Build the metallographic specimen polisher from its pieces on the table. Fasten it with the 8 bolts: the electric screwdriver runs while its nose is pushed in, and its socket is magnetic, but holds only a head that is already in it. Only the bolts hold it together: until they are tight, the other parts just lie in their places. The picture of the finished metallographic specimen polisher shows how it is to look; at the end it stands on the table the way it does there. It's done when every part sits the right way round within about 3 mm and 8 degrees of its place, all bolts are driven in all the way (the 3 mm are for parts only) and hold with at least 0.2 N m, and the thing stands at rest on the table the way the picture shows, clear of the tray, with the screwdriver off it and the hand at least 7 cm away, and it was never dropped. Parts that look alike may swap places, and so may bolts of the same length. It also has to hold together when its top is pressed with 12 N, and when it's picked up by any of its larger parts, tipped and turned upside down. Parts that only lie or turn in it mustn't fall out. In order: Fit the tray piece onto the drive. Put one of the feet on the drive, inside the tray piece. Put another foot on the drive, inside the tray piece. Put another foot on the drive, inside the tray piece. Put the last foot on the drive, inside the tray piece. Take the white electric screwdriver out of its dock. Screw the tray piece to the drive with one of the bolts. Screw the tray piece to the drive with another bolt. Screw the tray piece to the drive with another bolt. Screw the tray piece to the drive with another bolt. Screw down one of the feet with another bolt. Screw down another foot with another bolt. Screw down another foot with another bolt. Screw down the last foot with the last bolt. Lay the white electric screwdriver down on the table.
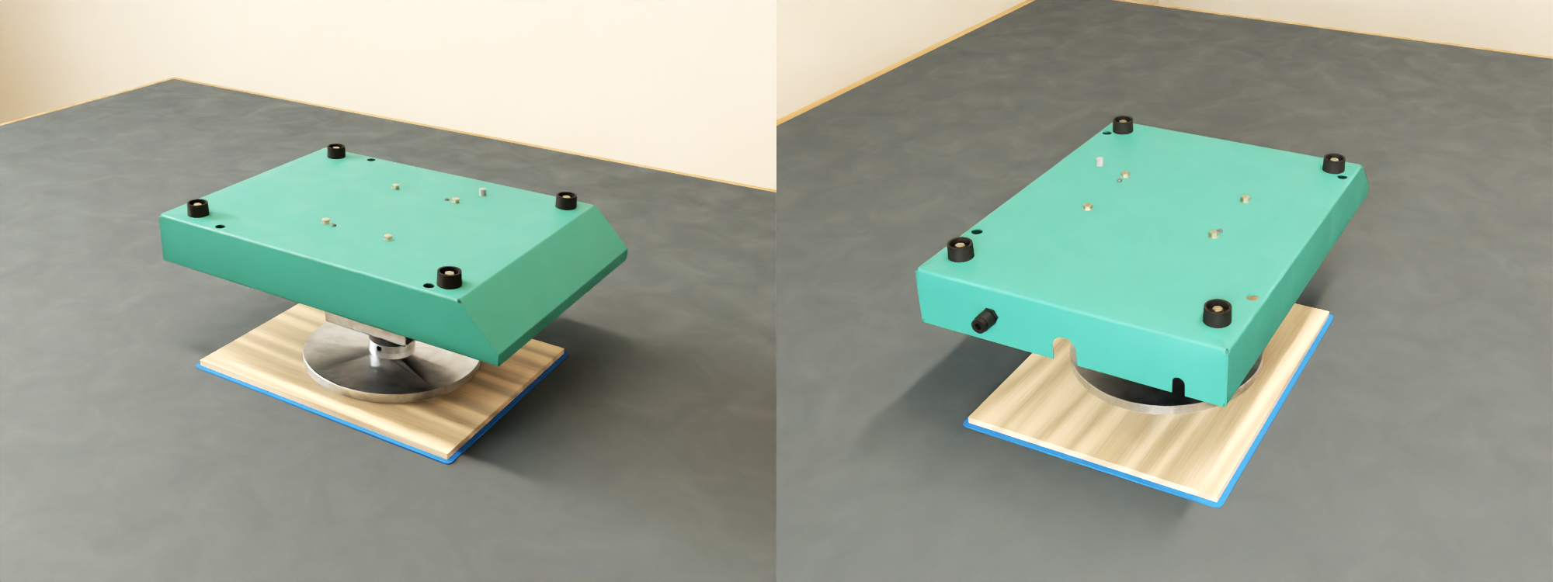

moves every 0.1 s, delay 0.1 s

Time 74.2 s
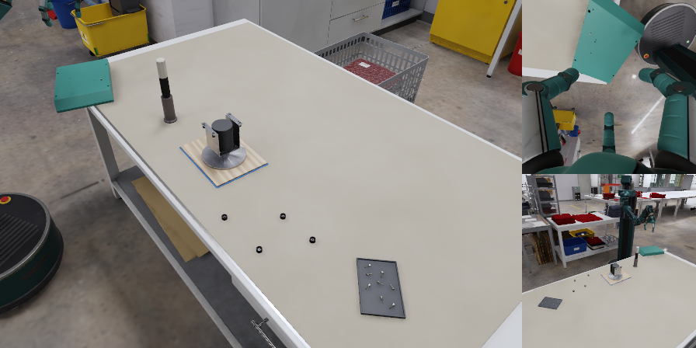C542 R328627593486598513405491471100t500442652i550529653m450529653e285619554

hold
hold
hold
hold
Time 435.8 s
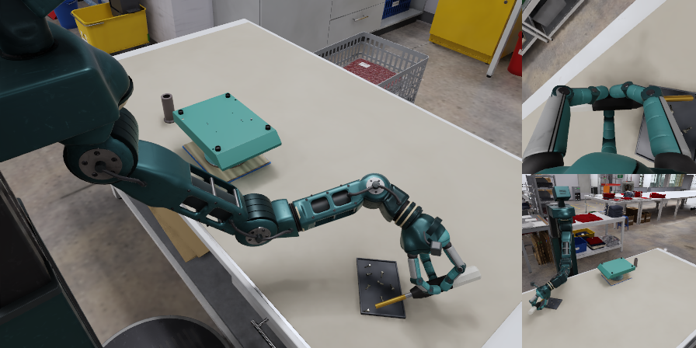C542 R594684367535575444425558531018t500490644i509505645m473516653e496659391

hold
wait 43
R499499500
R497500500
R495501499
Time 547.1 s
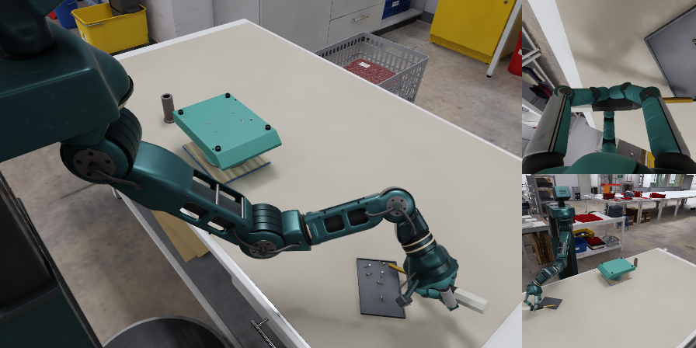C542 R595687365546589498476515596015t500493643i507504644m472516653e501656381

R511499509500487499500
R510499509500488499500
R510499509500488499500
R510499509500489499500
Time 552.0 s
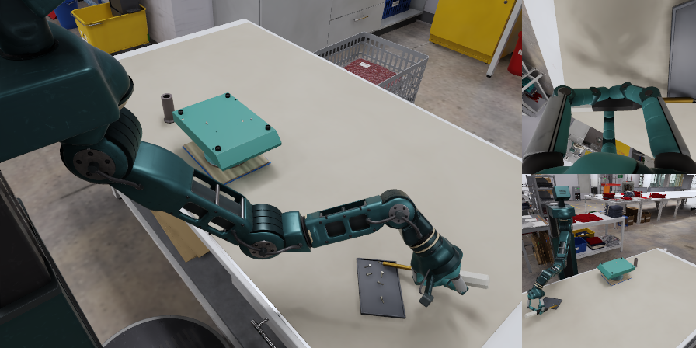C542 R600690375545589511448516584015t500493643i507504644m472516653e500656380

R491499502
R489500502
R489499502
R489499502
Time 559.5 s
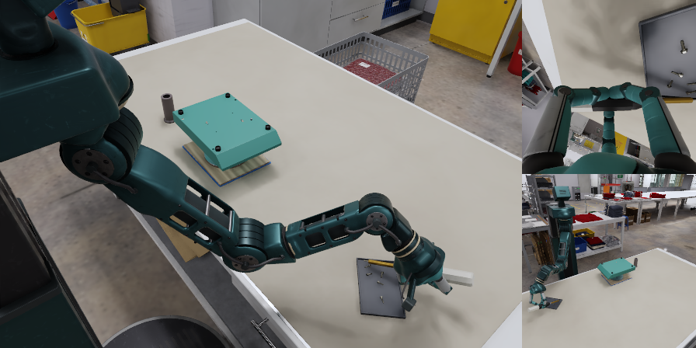C542 R591687375548586518446512583015t500493643i507504644m472516653e492664378

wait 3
R500498500
R500496500
R500493501
R500490502502501500500
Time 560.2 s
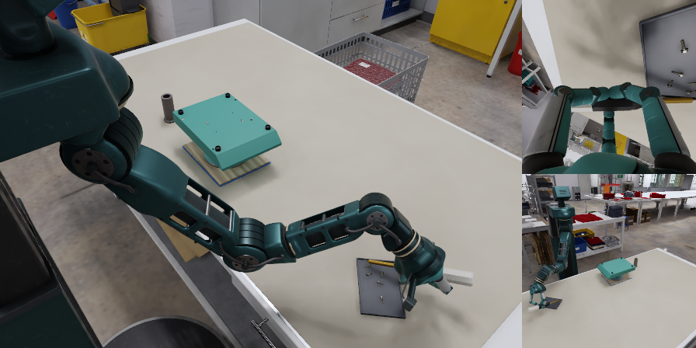C542 R591687375548586518446512583015t500493643i507504644m472516653e493664378

R500489504504502501500
R500490508506503502500
R499492513508504502500
R497495518511506503500
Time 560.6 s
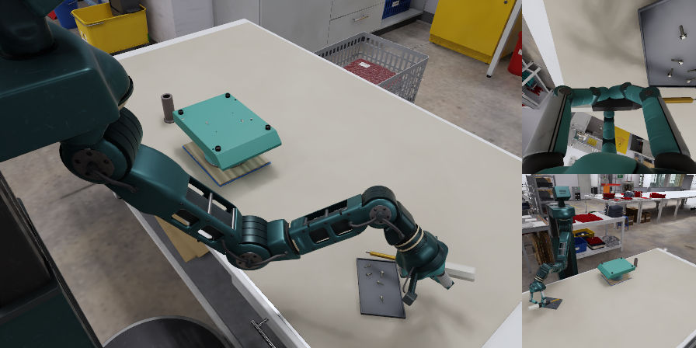C542 R591683377547586522448507585015t500493643i507504644m472516653e495662378

R495498522513508504500
R493500525515509505500
R493501526515509505500
R494501526515509505500
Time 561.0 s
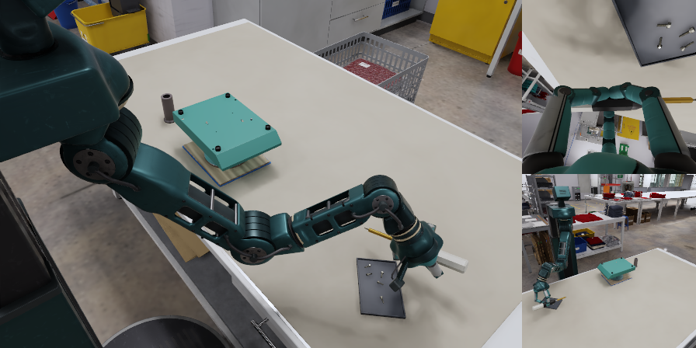C542 R589682386545583532458488590015t500493643i507504644m472516653e496660380

R493501527516509505500
R493501527515509505500
R493501528515510506500
R492501529515510506500
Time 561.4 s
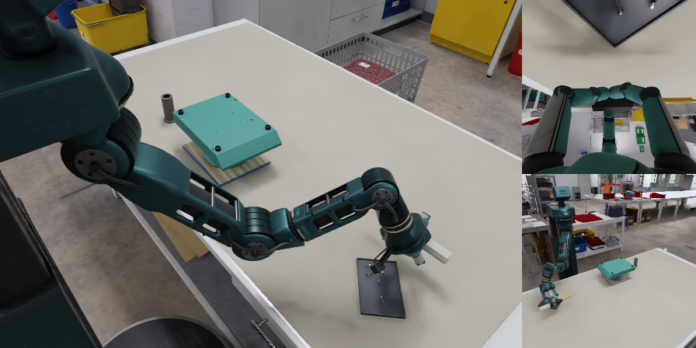C542 R587683398545578544473465589015t500493643i507504644m472516653e496660383

R492501528515509506500
R493500527515509506500
R493499527514510507500
R493499527514510507500
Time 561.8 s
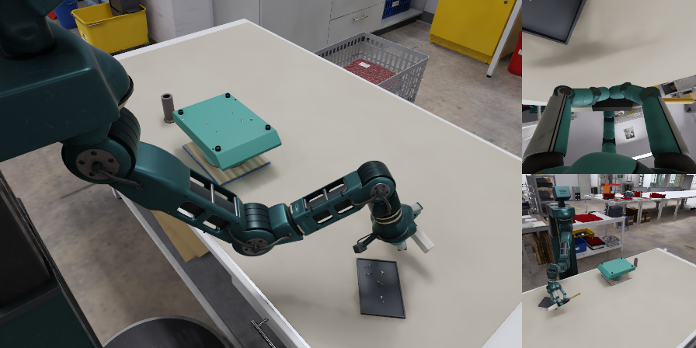C542 R584684411546570555490443582015t500493643i507504644m472516653e496660386

R493499527514509507500
R492500528514509507500
R492500528514510508500
R491500529514510508500
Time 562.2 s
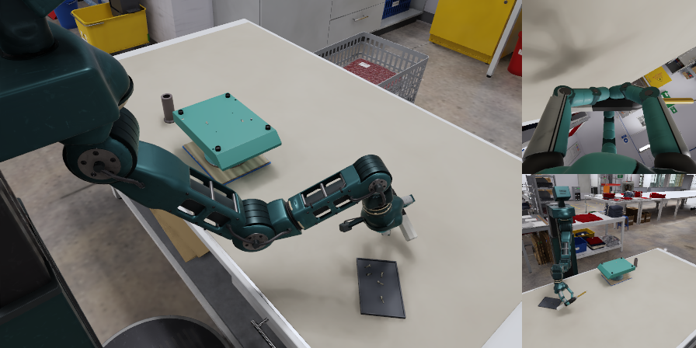C542 R581684423547563561508427568015t500493643i507504644m472516653e495660389

R491499528513510508500
R491498527513509509500
R491497527513509509500
R490496526513510510500
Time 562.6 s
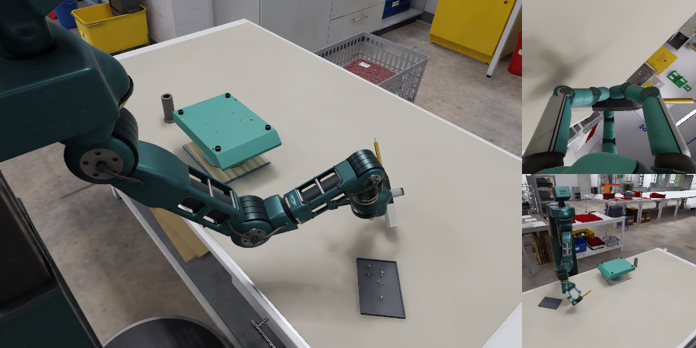C542 R577684436549557566528418550015t500493643i507504644m472516653e494661392

R489496526512510510500
R489495526512509510500
R488495526511509511500
R489495524511509512500
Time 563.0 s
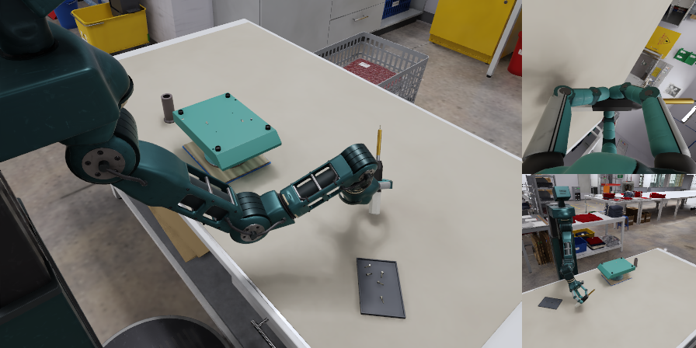C542 R573682448551552568546416529015t500493643i507504644m472516653e492662395

R489494523511509512500
R489494522510509512500
R487494523509508513500
R486494522509508514500
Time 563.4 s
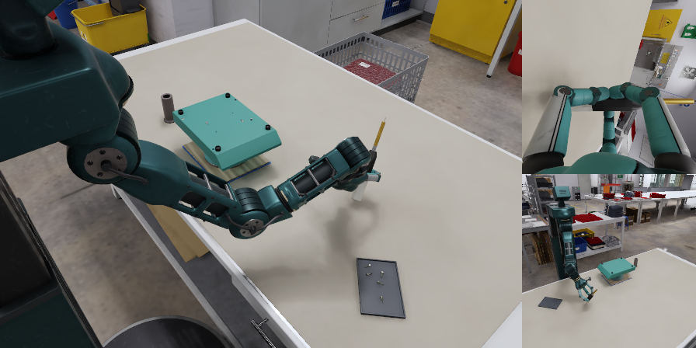C542 R568680458552551569564424508015t500493643i507504644m472516653e491661398

R486493521509508514500
R485491519508508514500
R484490518508507515500
R484489517507507515500
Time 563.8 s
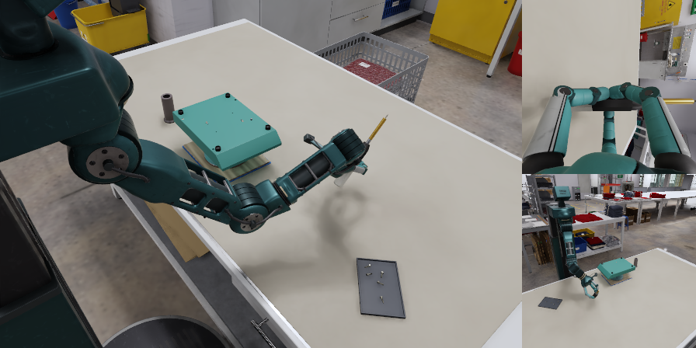C542 R562677468549553569579440490015t500493643i507504644m472516653e491661401

R485488516506507516500
R484487516506506516500
R483487515506505516500
R482486513505505517500
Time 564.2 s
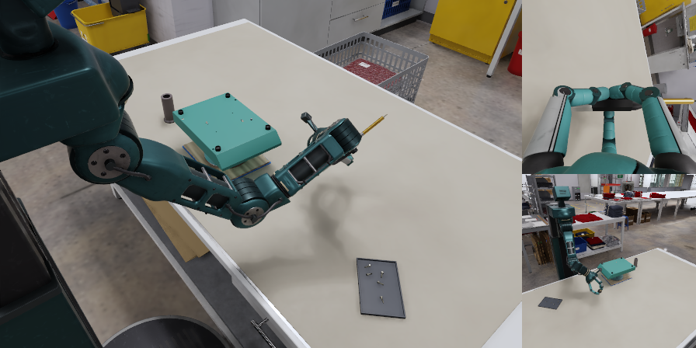C542 R554673475543558569589462476015t500493643i507504644m472516653e491660404

R482484511505505517500
R482484510504504517500
R482484509504504517500
R481484508503504518500
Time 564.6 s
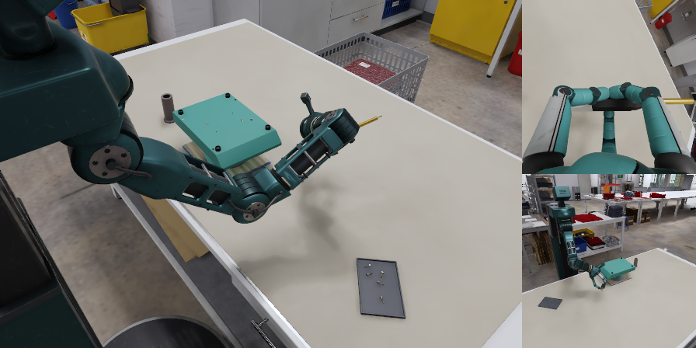C542 R546667480533563570594488467015t500493643i507504644m472516653e492658406

R481483507503503518500
R480482507503502518500
R479482507502502518500
R479482507502502518500
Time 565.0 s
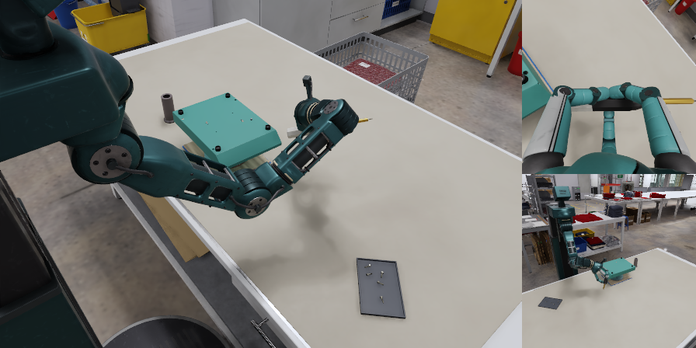C542 R538660484518567572591515462015t500493643i507504644m472516653e492656408

R479482506502501518500
R478482505502501518500
R478482505502501518500
R477483505501501518500
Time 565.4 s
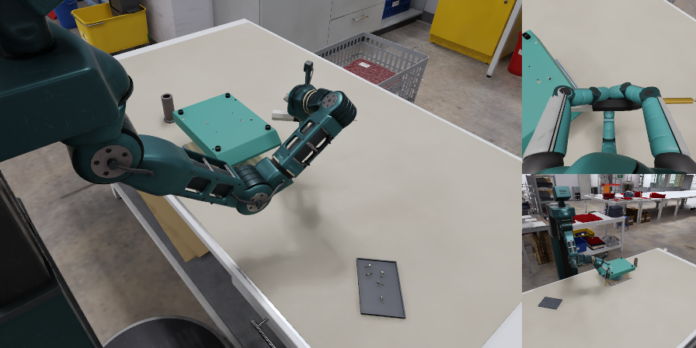C542 R528652487501568573583541461015t500493643i507504644m472516653e493655410

R478483504501500518500
R477484503501500519500
R477485503501500519500
R476484503501499518500
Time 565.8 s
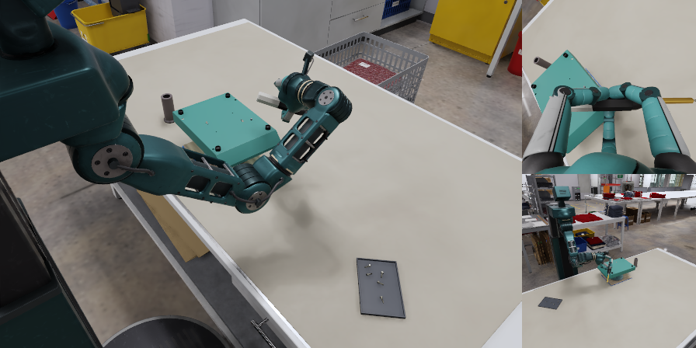C542 R517645489483565574568562461015t500493643i507504644m472516653e492655411

R476483503501499518500
R476484503500499519500
R475487502500498519500
R475488502500498518500
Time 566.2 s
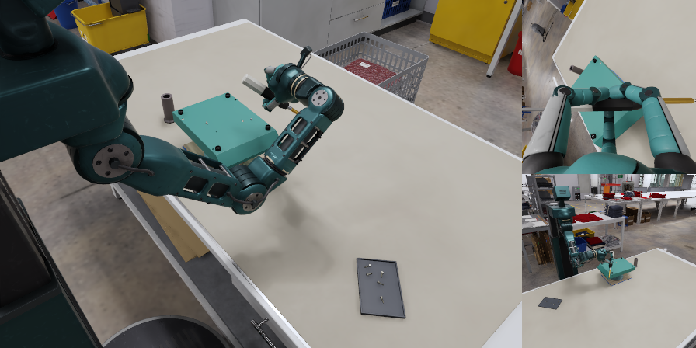C542 R506638490465557574548579462015t500493643i507504644m472516653e489657411

R475488501500498518500
R475489500500498519500
R475490499500498518500
R476490499500498518500
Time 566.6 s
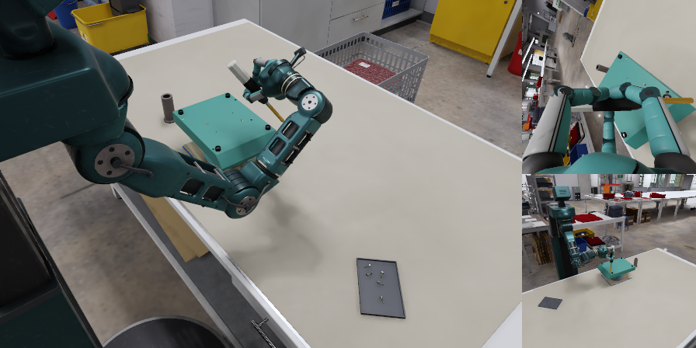C542 R495633491448545572525589463015t500493643i507504644m472516653e485661411

R475490499500498519500
R475492499500498519500
R475492499500497518500
R476492498500497518500
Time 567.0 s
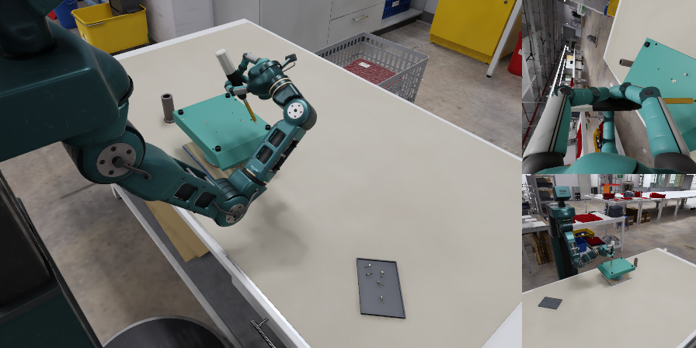C542 R483629490435529571501593463015t500493643i507504644m472516653e478666410

R478494497499497517500
R480498498499497515500
R485502498500498512500
R489506498500499509500
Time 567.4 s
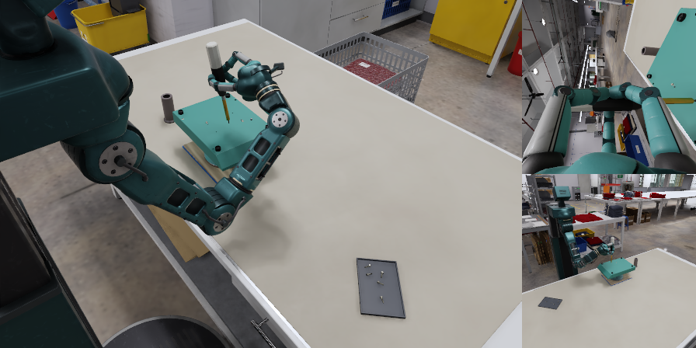C542 R473626489427512567479590461015t500493643i507504644m472516653e471671408

R493509499500499506500
R496510499500499503500
R499509499
R500507500
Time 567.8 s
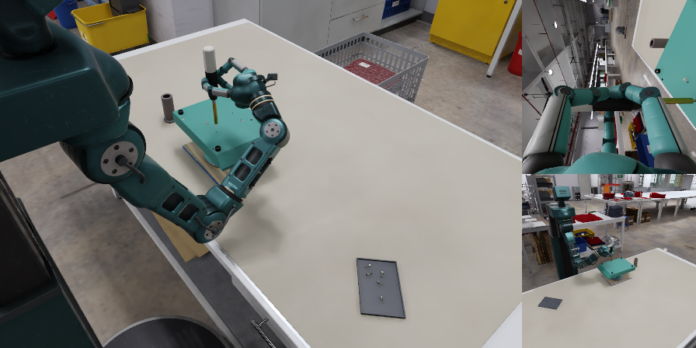C542 R470630489425505566471587461015t500493643i507504644m472516653e466675405

R500504500
hold
hold
hold
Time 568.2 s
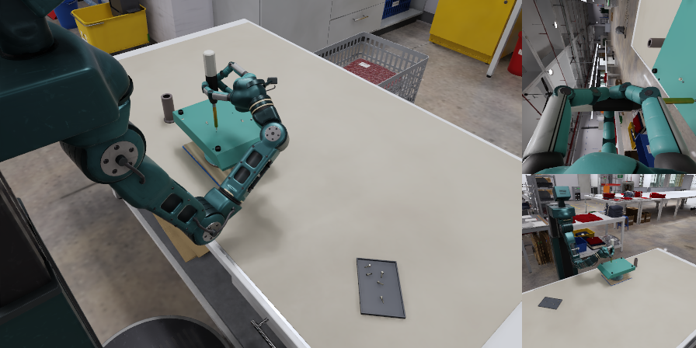C542 R470632489425505566471587461015t500493643i507504644m472516653e465675404

hold
hold
hold
hold
R500500500
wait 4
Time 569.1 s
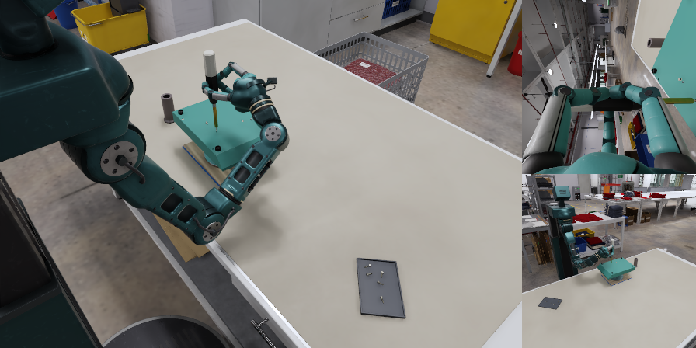C542 R470632489425505566471587461015t500493643i507504644m472516653e465675404

hold
hold
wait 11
R500500500
R499502501
